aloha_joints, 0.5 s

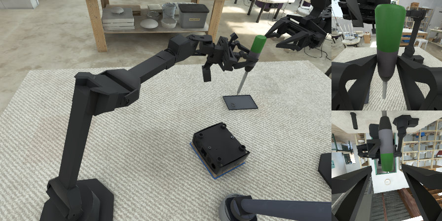R joints 20 1 91 80 80 90, 370 -149 380, -17 97 -17, -98 -17 1, 55. L joints 48 29 62 79 52 96, 359 -97 324, -17 -97 -16, -99 17 0, 32. Camera -121 261 625, 67 -13 -73, -14 -99 5
[0.836, 0.505, 1.084, 1.386, 0.911, 1.672, 0.48, 0.344, 0.024, 1.583, 1.399, 1.400, 1.574, 0.83]

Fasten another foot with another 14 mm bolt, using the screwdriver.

[0.836, 0.504, 1.086, 1.386, 0.911, 1.672, 0.42, 0.335, 0.020, 1.585, 1.398, 1.414, 1.574, 0.86]
